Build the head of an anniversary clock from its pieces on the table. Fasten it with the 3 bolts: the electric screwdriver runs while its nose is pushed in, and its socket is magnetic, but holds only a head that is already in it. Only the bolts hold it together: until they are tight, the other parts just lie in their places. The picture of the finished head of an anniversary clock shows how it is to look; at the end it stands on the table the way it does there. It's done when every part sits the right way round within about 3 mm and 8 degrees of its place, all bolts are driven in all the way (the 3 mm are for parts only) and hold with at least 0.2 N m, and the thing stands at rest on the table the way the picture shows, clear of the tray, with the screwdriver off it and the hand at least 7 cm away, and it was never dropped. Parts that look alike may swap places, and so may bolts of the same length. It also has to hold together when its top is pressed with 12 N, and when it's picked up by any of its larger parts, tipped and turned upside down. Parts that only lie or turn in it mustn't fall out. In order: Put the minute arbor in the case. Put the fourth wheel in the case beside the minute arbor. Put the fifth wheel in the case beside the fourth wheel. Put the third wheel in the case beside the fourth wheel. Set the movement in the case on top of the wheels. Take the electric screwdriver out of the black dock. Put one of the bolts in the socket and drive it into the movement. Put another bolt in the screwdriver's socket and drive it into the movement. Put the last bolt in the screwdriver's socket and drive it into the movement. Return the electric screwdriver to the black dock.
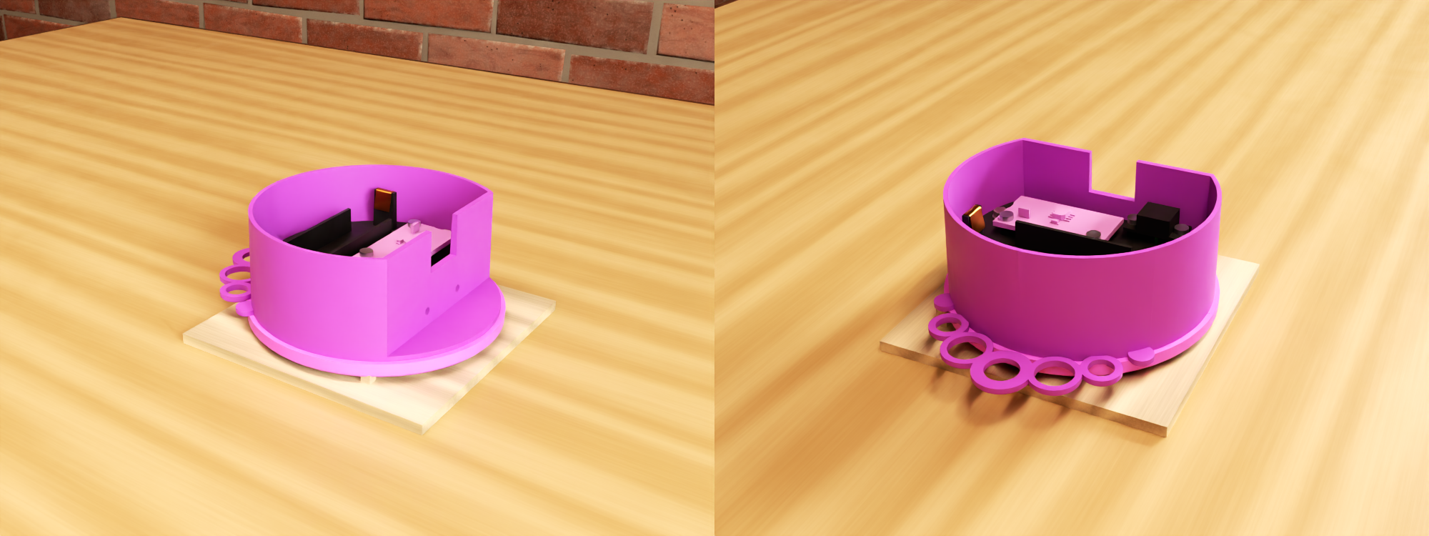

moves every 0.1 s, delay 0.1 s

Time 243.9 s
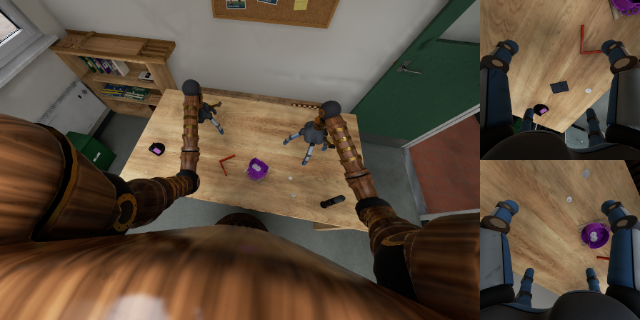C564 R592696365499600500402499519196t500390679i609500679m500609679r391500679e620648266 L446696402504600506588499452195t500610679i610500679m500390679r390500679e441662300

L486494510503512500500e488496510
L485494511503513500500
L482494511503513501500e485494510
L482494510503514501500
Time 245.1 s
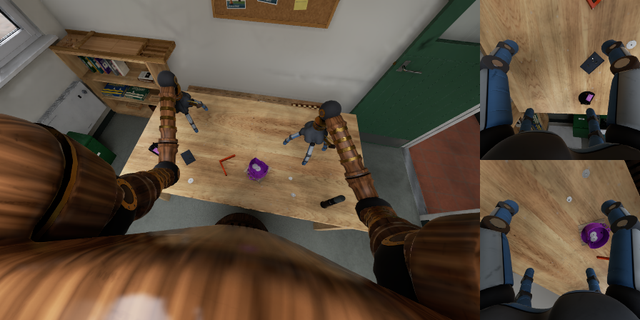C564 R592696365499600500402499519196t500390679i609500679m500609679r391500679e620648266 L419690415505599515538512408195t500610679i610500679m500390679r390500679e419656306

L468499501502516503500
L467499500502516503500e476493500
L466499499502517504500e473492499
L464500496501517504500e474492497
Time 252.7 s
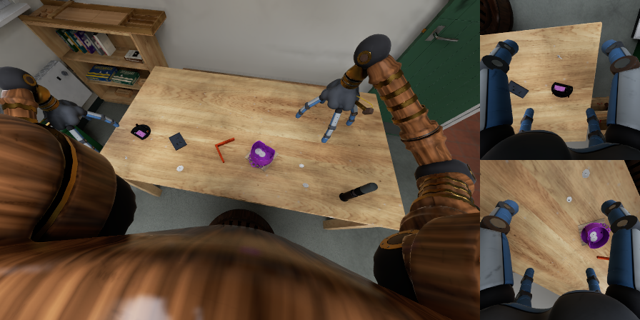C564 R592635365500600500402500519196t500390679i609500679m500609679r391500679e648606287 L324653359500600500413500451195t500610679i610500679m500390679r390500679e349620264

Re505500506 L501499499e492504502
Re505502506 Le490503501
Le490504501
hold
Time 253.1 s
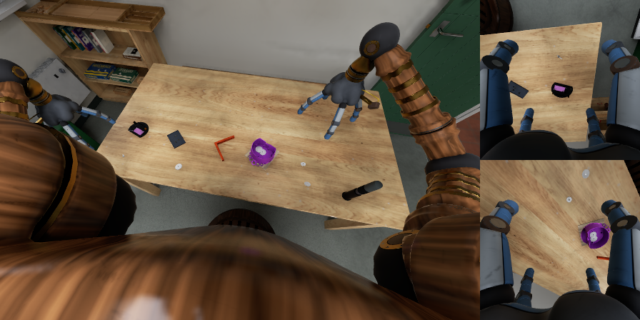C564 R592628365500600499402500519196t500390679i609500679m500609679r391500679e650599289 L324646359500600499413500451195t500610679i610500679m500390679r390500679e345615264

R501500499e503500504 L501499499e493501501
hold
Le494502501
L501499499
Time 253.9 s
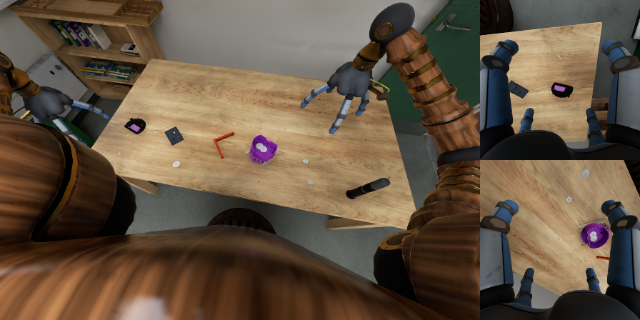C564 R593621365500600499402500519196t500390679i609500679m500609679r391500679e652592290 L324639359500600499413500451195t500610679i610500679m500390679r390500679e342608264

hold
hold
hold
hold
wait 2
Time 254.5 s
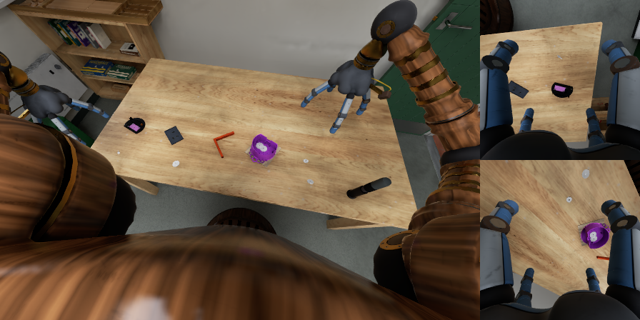C564 R592621365499600499402500519196t500390679i609500679m500609679r391500679e652592290 L324638359500600499413500451195t500610679i610500679m500390679r390500679e342608264

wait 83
Li501500500r499500500
Li509500496r491500496
Li517500492r483500492
Li524500487r476500487
Li524500485r476500485
Li519500486r481500486
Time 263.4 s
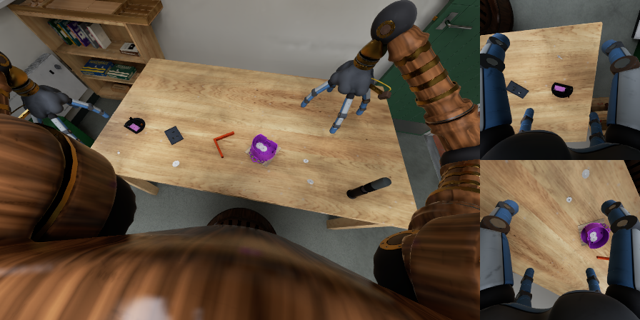C564 R592621365499600499402500519196t500390679i609500679m500609679r391500679e652592290 L324638359500600499413500451195t500610679i631500669m500390679r369500669e342608264

Li510500492r490500492
Li506500496r494500496
hold
hold
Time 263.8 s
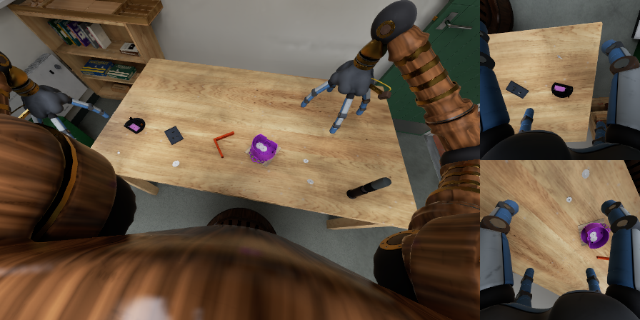C564 R592621365499600499402500519196t500390679i609500679m500609679r391500679e652592290 L324638359500600499413500451195t500610679i646500657m500390679r354500657e342608264

hold
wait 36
L501505499t500494500m500506500e497496498
L501515500500499500500t500489500m500511500e496494493
L500526500501498500500t500489500m500512500e499501492
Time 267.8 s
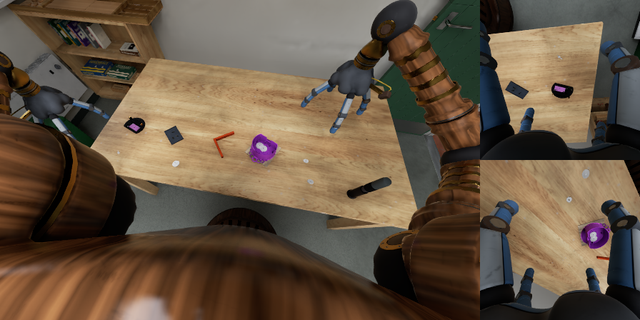C564 R592620365499600499402500519196t500390679i609500679m500609679r391500679e652592290 L324641359500600499413500451187t500603679i646500657m500397679r354500657e341606262

L499536499501497500500t500491500m500511500
L500542499501497500500t500494500m500511500
L500543501501497500500t500495500m500511500
L500539501500497500500t500495500m500511500e509516500
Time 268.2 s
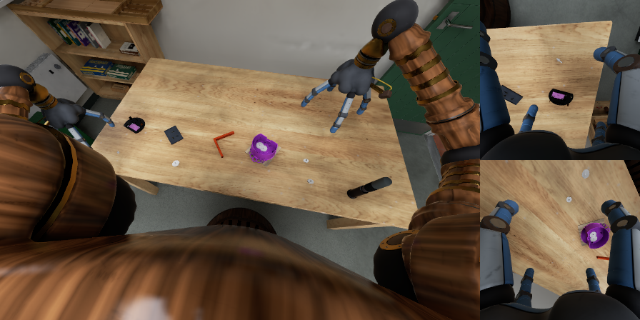C564 R592620365499600499402500519196t500390679i609500679m500609679r391500679e652591291 L323659359501600500415501447162t500593679i646500658m500411679r354500658e345614260

L500532500500497500500t500493500m500511500
L500520499t500492500m500511500
L501508499t500492500m500512500
Lt500492500m500512500
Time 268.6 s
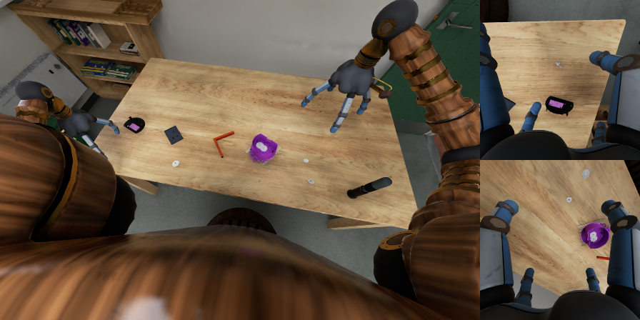C564 R592620365499600499402500519196t500390679i609500679m500609679r391500679e652591290 L323669360501600500417501445139t500583679i646500658m500425679r354500658e347617260

Lt500492500m500512500
Lt500492500m500512500
Lt500492500m500512500
Lt500491500m500512500
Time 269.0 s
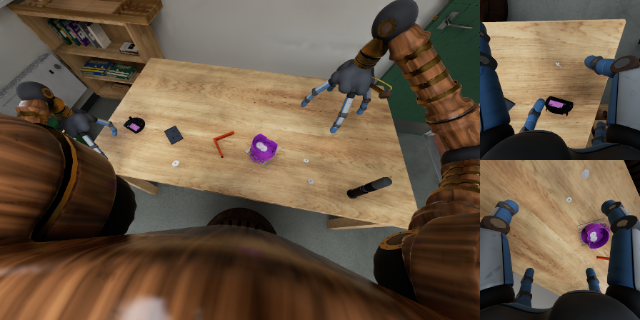C564 R592620365499600499402500519196t500390679i609500679m500609679r391500679e652592291 L323669360501600500417501445114t500573679i646500658m500440679r354500658e347617260

Lt500489500m500512500
Lt500488500m500513498
Lt500488500m500513493
Lt500487500m500512489
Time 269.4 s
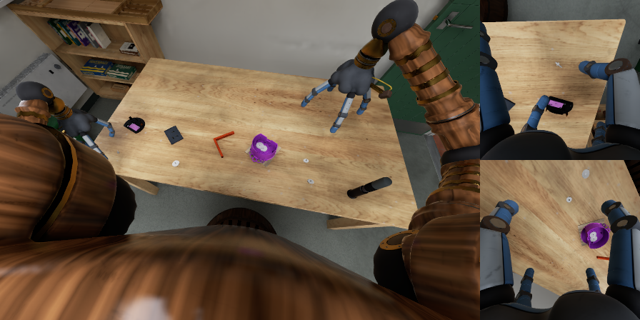C564 R592620365499600499402500519196t500390679i609500679m500609679r391500679e652591291 L323669360501600500417501445083t500558679i646500658m500456676r354500658e347617260

Lt500487499m500511486
Lt500487494m500511491
Lt500487488m500511495
Lt500489488m500510499
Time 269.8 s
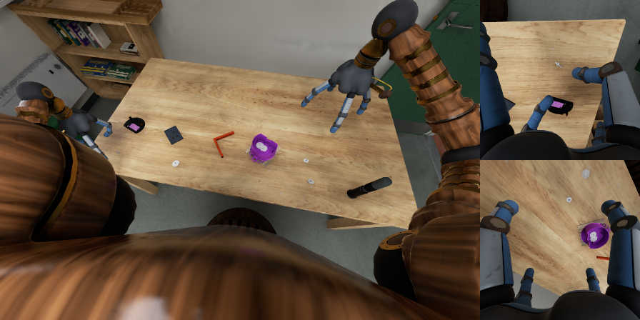C564 R592620365499600499402500519196t500390679i609500679m500609679r391500679e652591291 L323669360501600500417501445051t500541673i646500658m500470663r354500658e347617260

Lt500489490m500512499
Lt500491495m500505500
Lt500493498m500505500
Lt500495499m500503500
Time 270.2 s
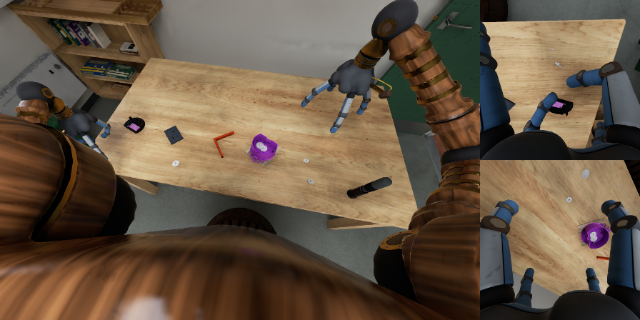C564 R592620365499600499402500519196t500390679i609500679m500609679r391500679e652591291 L323669360501600500417501445029t500528663i646500658m500479663r354500658e347617260

Lt500496500
Lt500496500
Lt500494500
Lt500495500
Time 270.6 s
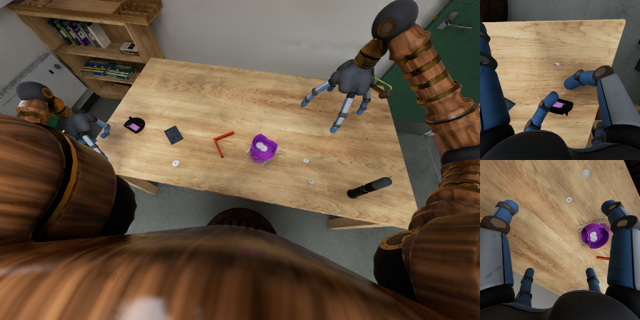C564 R592620365499600499402500519196t500390679i609500679m500609679r391500679e652591291 L323669360501600500417501445022t500524663i646500658m500482663r354500658e347617260

Lt500500499m500501500
Lt500499499i498500502m500504498r502500502
Lt500497498i493500506m500507496r506500505
Lt500494497i493500506m500509494r507500506
Li492500506m500506496r508500506
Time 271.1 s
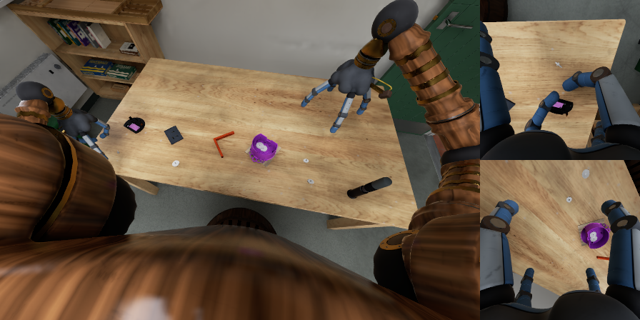C564 R592620365499600499402500519196t500390679i609500679m500609679r391500679e652591291 L323669360501600500417501445012t500518661i642500661m500487660r358500661e347617260

Lt500500502i505500495m500494504r495500496
Lt500502503
Lm500493504
hold
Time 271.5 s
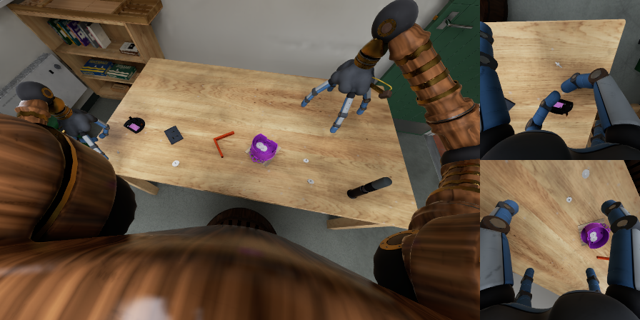C564 R592620365499600499402500519196t500390679i609500679m500609679r391500679e652591291 L323669360501600500417501445013t500517662i644500659m500484662r355500658e347617260

hold
hold
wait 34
L501506499t500499499m500502499
L501519499t500497498i498500502m500505497r501500501
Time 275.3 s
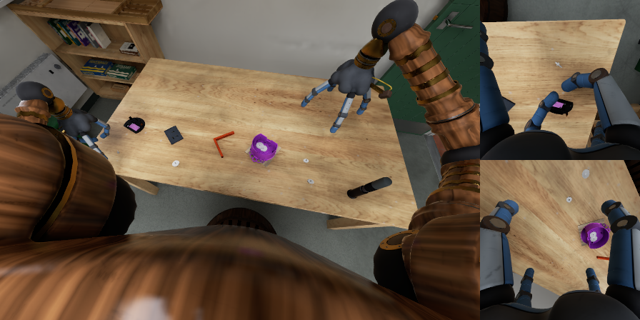C564 R592620365499600499402500519196t500390679i609500679m500609679r391500679e652592291 L323669360501600500417501445015t500518663i646500657m500483663r355500658e347617260

L501531499t500494496i495500505m500509494r505500505
L501537499t500494496i492500506m500509494r509500508
L500536498500501501500t500496498i492500506r508500507e508511500
L500532498t500504504i505500496m500494505r494500495
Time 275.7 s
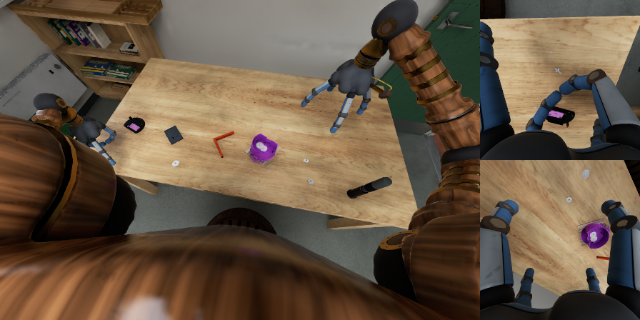C564 R592620365499600499402500519196t500390679i609500679m500609679r391500679e652592290 L323685360501600499416500446000t500511658i638500664m500492657r362500665e351623260

L500521499501500501500i507500495r493500494
L501508499i506500495r495500496
Lt500501501r496500497
L501498499
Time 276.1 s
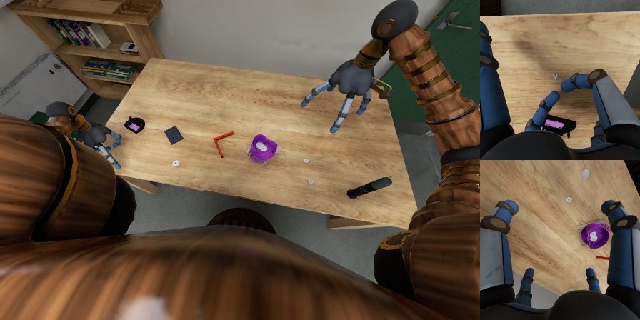C564 R592620365499600499402500519196t500390679i609500679m500609679r391500679e652592290 L323691360500600500416500446011t500516663i645500658m500485662r356500660e353626259

Li501500499
hold
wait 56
L501501499
L501504499
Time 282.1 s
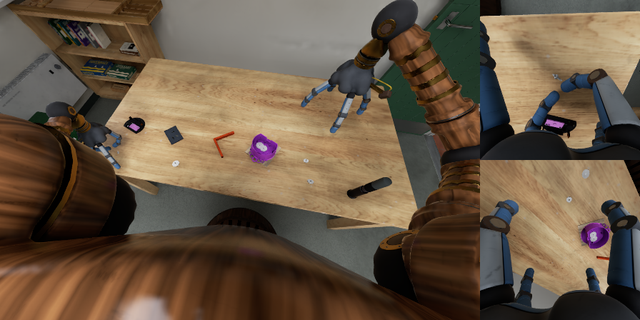C564 R592620365499600499402500519196t500390679i609500679m500609679r391500679e652592290 L323691360500600500416500445011t500516663i646500658m500485662r354500657e353626259

L501509499
L501512499
L501514500
L501514500
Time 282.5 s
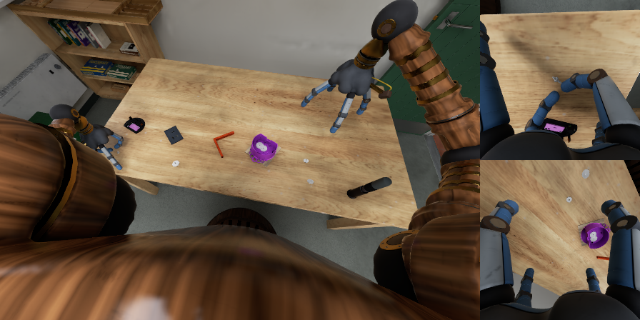C564 R592620365499600499402500519196t500390679i609500679m500609679r391500679e652592290 L323696360500600500416500445011t500516663i646500658m500485662r354500657e354628260

L501513499
L501510499
L501506499
L501503498
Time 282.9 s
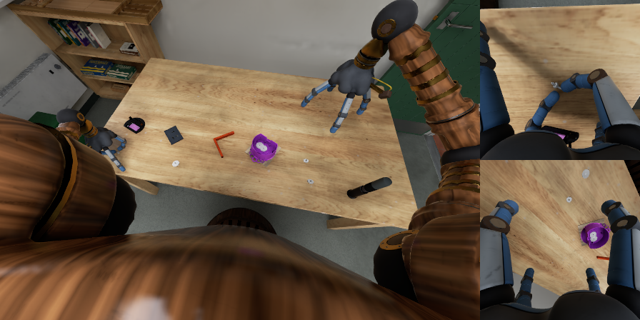C564 R592620365499600499402500519196t500390679i609500679m500609679r391500679e652592290 L323702360501600500416500446011t500516663i646500658m500485662r354500657e356629260

L500502498
hold
hold
hold
Lt500501501m500499501
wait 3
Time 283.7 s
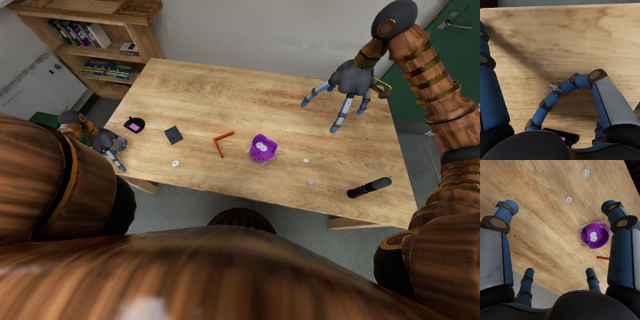C564 R592620365499600499402500519196t500390679i609500679m500609679r391500679e652592291 L323702360500600500416500445011t500515662i646500658m500485662r354500657e356629260

hold
Lt500499501m500501501
Lt500496501m500504501
hold
L501501499t500495500m500505500
Lt500495500m500505500
Lt500495500m500505500
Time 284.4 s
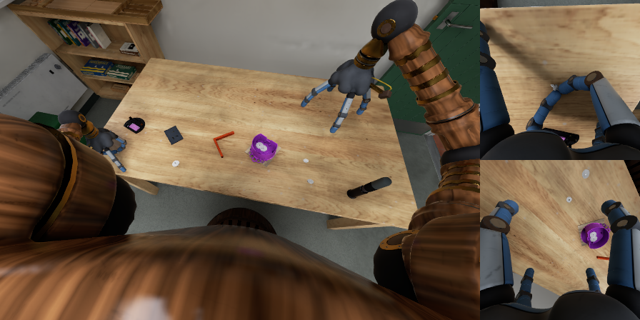C564 R592620365499600499402500519196t500390679i609500679m500609679r391500679e652592291 L323702360500600500416500445000t500509663i646500658m500490663r354500657e356630260

Lt500500499m500501499
Lt500499497i497500503m500504496r503500503
Li493500506r507500506
Lt500498499i492500506r508500506
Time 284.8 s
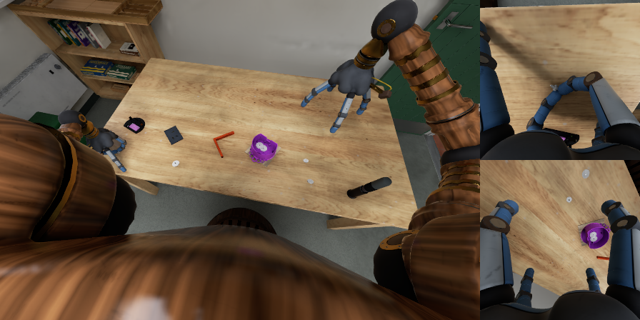C564 R592620365499600499402500519196t500390679i609500679m500609679r391500679e652592291 L323702360500600500416500445000t500509661i643500660m500491661r357500660e356630260

Li493500506r507500506
Li492500506r508500506
hold
Li496500503m500503498r504500503
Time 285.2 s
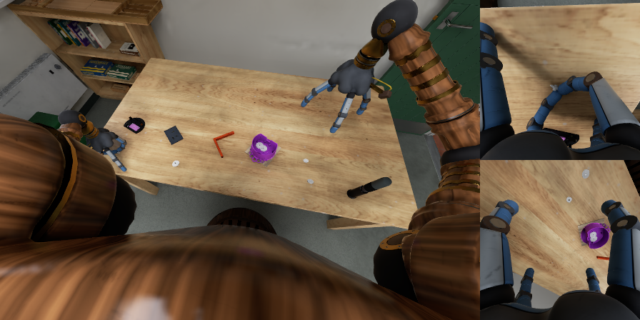C564 R592620365499600499402500519196t500390679i609500679m500609679r391500679e651592291 L323702360500600500416500445000t500508662i638500664m500491661r362500664e356629260

L501499499t500497498i496500503m500504498r504500503
L501497499i495500503m500505497r505500503
L500493499
L500489499t500496497i495500503m500506496r505500503
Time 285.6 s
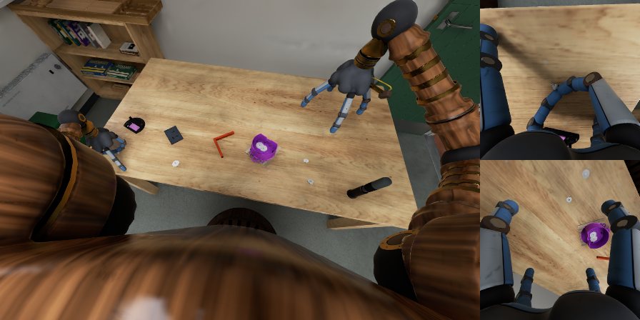C564 R592620365499600499402500519196t500390679i609500679m500609679r391500679e652592291 L323701360500600500416500446000t500508662i634500667m500492662r366500667e356629260

L501483499i494500504m500507495r506500504e494492500
L501478499t500495496i494500504m500508494r506500504
L501479499i494500504r506500504
L501483499t500494495i495500503m500509493r505500503
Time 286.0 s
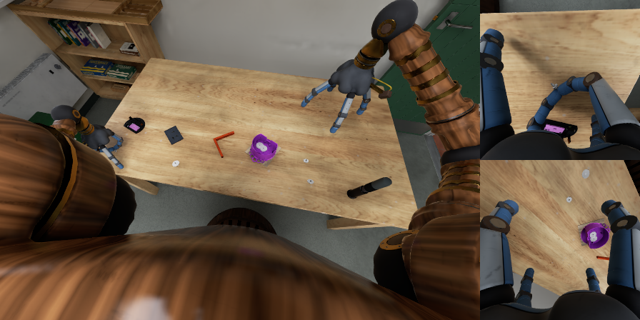C564 R592620365499600499402500519196t500390679i609500679m500609679r391500679e652592291 L323693360500600500416500445000t500508662i628500671m500492662r372500671e353626259

L500489499i496500502m500510492r504500502
Lt500493495i496500502m500511492r504500502
Lt500493494i496500502m500511491r504500502
Lt500492494i495500502m500512491r505500502
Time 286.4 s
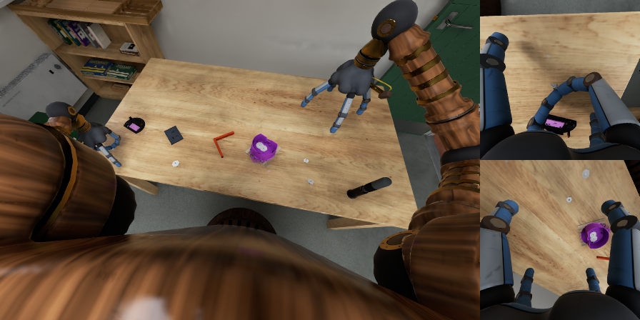C564 R592620365499600499402500519196t500390679i609500679m500609679r391500679e652592290 L323691360500600500416500445000t500508662i622500674m500492662r378500674e353626259

Li495500502m500513490r505500502
Li496500502r504500502
Lt500492493i497500502r503500502
hold
Li498500501r502500501
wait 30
Ri502500499r498500499
Ri511500496r489500496
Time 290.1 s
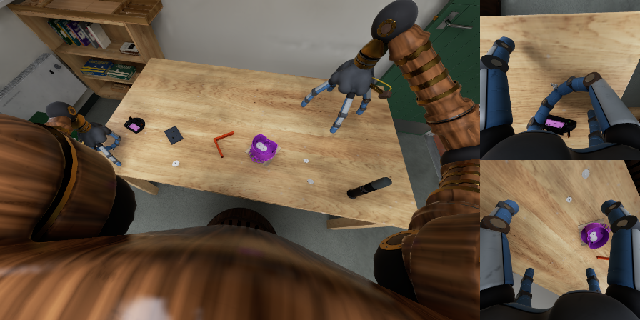C564 R592620365499600499402500519196t500390679i610500679m500609679r390500679e652592290 L323691360500600500416500445000t500508662i616500677m500492662r384500677e353626259

Ri517500492r483500492
Ri523500487r477500487
Ri525500484r475500484
Ri519500487r481500487
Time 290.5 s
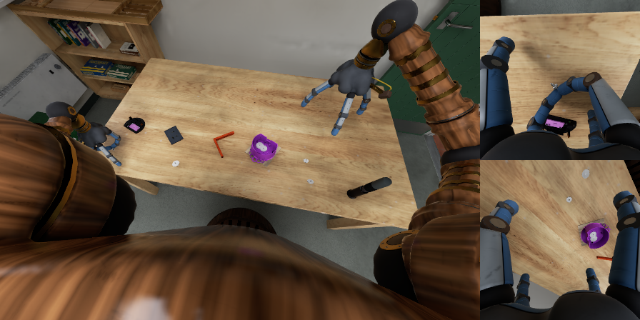C564 R592620365499600499402500519196t500390679i635500666m500609679r365500666e652592290 L323691360500600500416500445000t500508662i616500677m500492662r384500677e353626259

Rr489500492
Ri504500496
Ri502500498
Rr499500499
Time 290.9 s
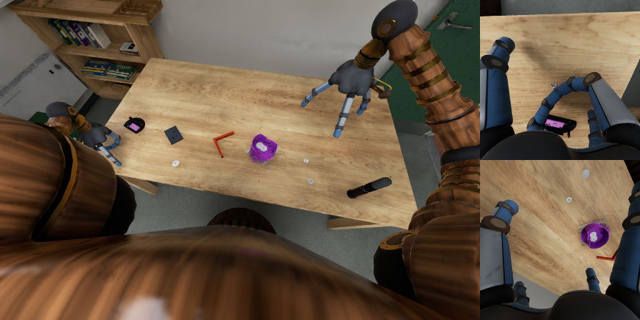C564 R592620365499600499402500519196t500390679i646500658m500609679r356500659e652592290 L323691360500600500416500445000t500508662i616500677m500492662r384500677e353626259

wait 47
Rt500505500m500496500 L501498499
Rt500510500m500490500 L501496499
Rt500512500m500489500 L503493499
Rt500509500m500489500 L509490500500499498500
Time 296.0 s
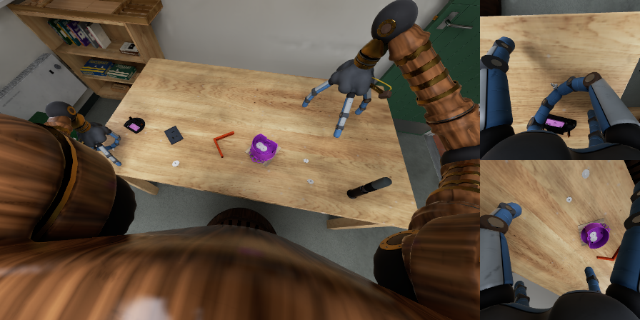C564 R592620365499600499402500519180t500400679i646500657m500600679r356500659e652592290 L323690360500600500416500445000t500508662i616500677m500492662r384500677e353625259

Rt500506500m500489500 L517488500499498497500
Rt500505500m500489500 L526486501499496495500
Rt500505500m500489500 L535486501499495493500
Rt500507500m500489500 L542488502498494492500e506507507
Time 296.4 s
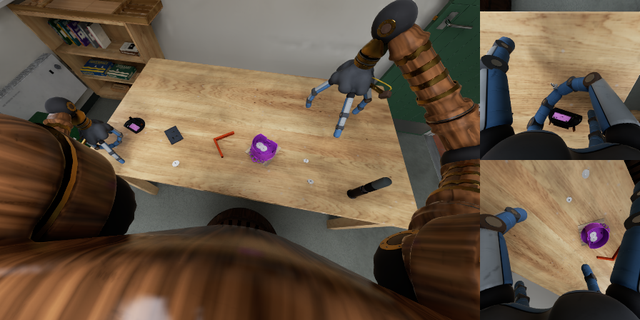C564 R592620365499600499402500519158t500409679i646500657m500586679r356500659e652592290 L334685360507600499419505441000t500508662i616500677m500492662r384500677e354627260

Rt500508500m500489500 L547490502497493491500
Rt500508500m500489500 L550491502496493490500
Rt500508500m500489500 L550491502496493490500
Rt500508500m500489500 L551491503497493490500e507508510
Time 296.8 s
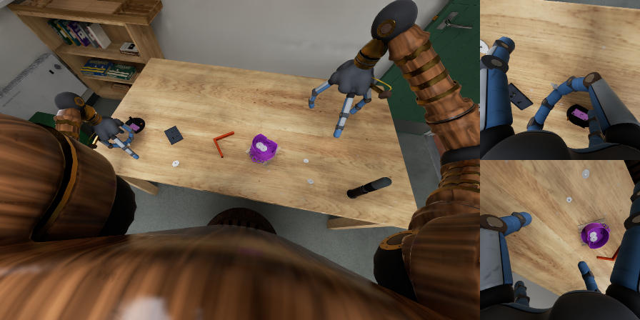C564 R592620365500600499402500519135t500419679i646500657m500573679r356500659e652592290 L355681361520598496428512432000t500508662i616500677m500492662r384500677e359633263

R499500498t500508500m500488500 L552491503497494490500e496495506
R495500497501499502500t500508500m500488500e502496498 L551491502496494490500e487484504
R489502496503498503500t500508500m500488500e506492495 L551491503496493489500e483479505
R482504494505497505500t500511500m500487500e510488491 L551491503495493489500e487483508
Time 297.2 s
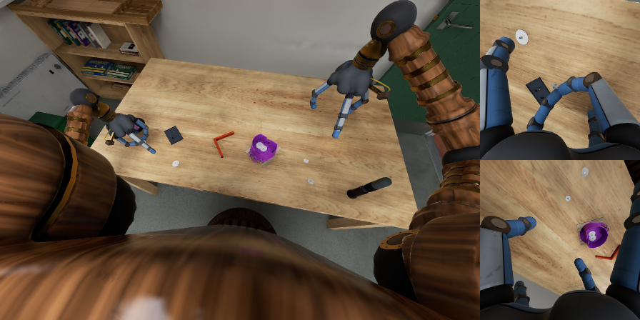C564 R590620365498600500402498518113t500428679i646500657m500560679r356500659e652591290 L375678363532595494435517426000t500508662i616500677m500492662r384500677e357630264

R474507492506496508500t500512499m500487499e512485487 L551491503495493489500e498496511
R467509490508495510500t500512500m500487494e511491484 L551490503496493490500m501512490e500498511
R460511488510494512500t500512500m500487489 L551491503495494490500e501500511
R456510487512493513500t500512500m500489487e498531485 L550491502495494490500
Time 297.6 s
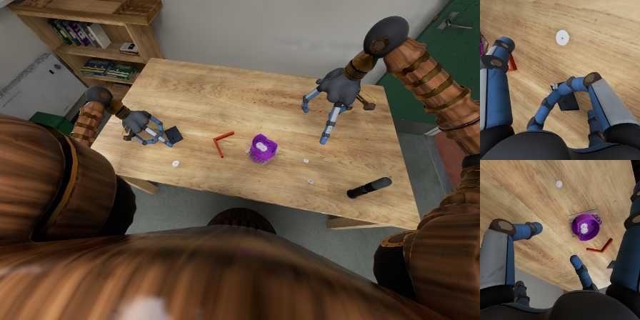C564 R577624362487599510402486510081t500443679i646500657m500543675r356500659e656586285 L397674364545589491446519418000t500508662i616500677m500492662r384500677e354626267

R454511487512493513500t500512496m500488490 L551492502495494489500
R454511486512494513500t500512491m500489495 L551492503495494490500e515515513
R453512486513494513500t500510490m500490498 L551492503494494490500t500493495i501500500m501510493r499500500
R454512487513494512500t500512489 L551492503494494490500t500496497i504500498m501506496r496500498
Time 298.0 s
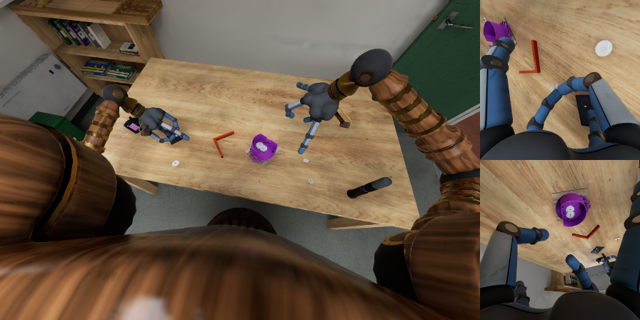C564 R554629357466590527406466495047t500461671i646500657m500527664r356500659e653605277 L423670366560579488458518411000t500508662i616500677m500492662r384500677e360632273

R454512487513494512500t500512492 L551492503494494491500i508500496r492500496
R454512488514494511500e482544477 L550491502494495491500t500495496i508500496m501507495r492500496e517513513
R454512488515494511500t500505499 L550492502494495491500i506500497m501508494r494500497
R453513487514495511500t500504500 L551492502493495491500t500494495
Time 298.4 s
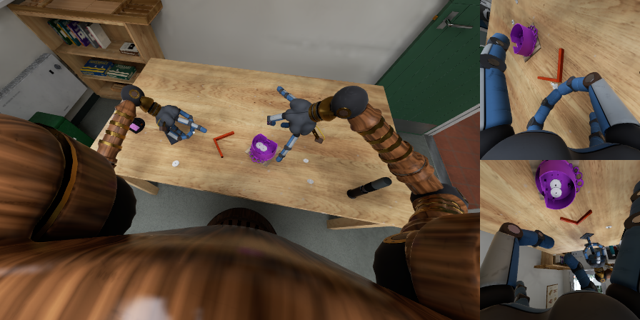C564 R533634353449576540414454478032t500473663i646500657m500524663r356500659e645624269 L445666367570570486467514406000t500508662i624500673m500492662r376500673e368639279

R454513488514496510500t500496501m500498499 L551491503493495490500i500500499m500509493r500500499
R458513491513496509500t500499500m500499500 L551491503493495490500i499500501m500510492r501500501e521514512
R462513495510497507500t500503500 L551491502494495491500t500493494i498500501m500511492r502500501
R468514500507498505500 L549492502494496492500t500492494i497500502m500511491r503500502e527517510
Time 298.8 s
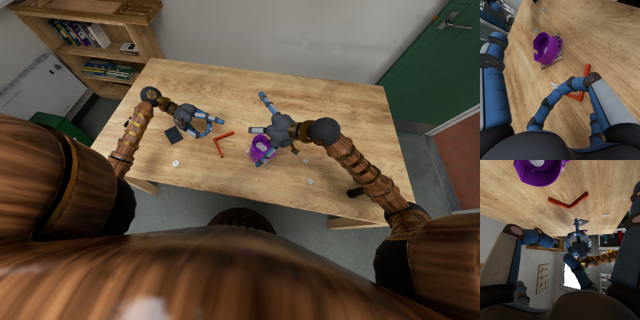C564 R514640350438561549422449465031t500473663i646500657m500523663r356500659e634640259 L468662369580558484476507403000t500508662i624500673m500492662r376500673e377645285

R472515504505499504500 L545493501494496492500t500492493i496500502m500512490r504500502
R478516509503499502500 L538494501494496493500i495500502m500513490r505500502
R481515512t500505500m500495500 L528495501496497494500t500491493i495500502r505500502
R484513514t500505500 L519496501498499496500
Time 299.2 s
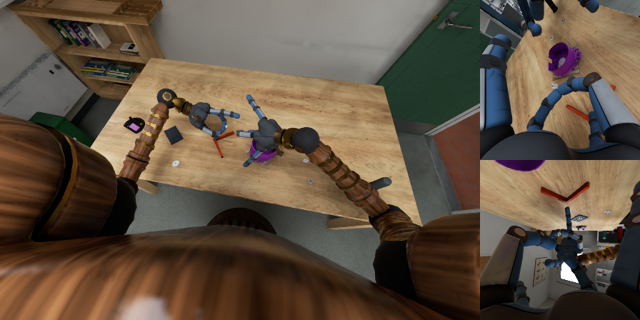C564 R503646354435557551424448461026t500478663i646500657m500523663r356500659e626645261 L484659370586549483481500402000t500507662i618500676m500492662r382500676e387651288

R485510515t500505500m500494500 L511498499499499498500i498500501m500513489r502500501
R487507515t500502499m500497498 L505498499i498500501
R489505514t500505497i496500504m500492495r501500501
R490505513t500509494i492500506m500487491r505500504 Lr501500501
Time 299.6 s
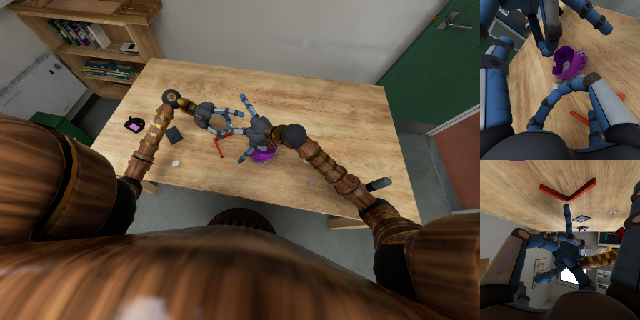C564 R498649360435557550424448461015t500482663i646500658m500517662r356500659e622647266 L487659370587547483481500402000t500507662i616500676m500492662r384500676e388651288

R491504513t500509494i492500506m500488492r509500507
R493502510t500505497i492500506m500493496r508500507
R495501507t500494505i507500494m500509507r493500494
R496501504
